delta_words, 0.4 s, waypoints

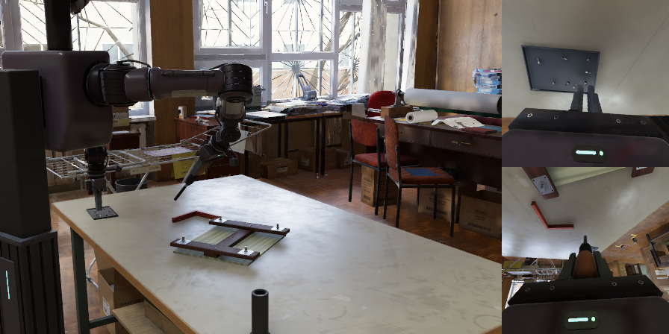R -185 415 1874, -56 74 38, -55 1 -83, 34. L -599 607 2086, 0 100 0, 45 0 -89, 8. Base. Camera 651, 0 21 98, 100 0 0

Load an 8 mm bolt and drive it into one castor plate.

R left 3 down 3 away 10 tipaway 1 cw 1 tipleft 2 close 33 L left 8 down 17 near 5 cw 3 open 1 B500500500
